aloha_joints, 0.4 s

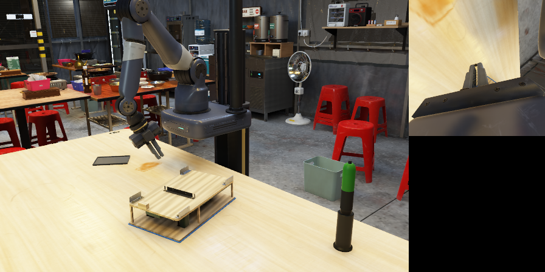R joints -11 54 110 25 43 88, 299 112 856, -43 21 -88, -88 12 46, 6. Torso joints 588. Base. Camera 977 1285 1332, -58 -76 -29, -79 61 -3
[-0.189, 0.934, 1.921, 0.439, 0.753, 1.543, 0.05, 0.588, 0.000, 0.000, 0.000]

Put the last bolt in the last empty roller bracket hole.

[-0.632, 0.825, 1.927, 0.139, 0.657, 1.952, 0.00, 0.588, 0.000, 0.000, 0.000]
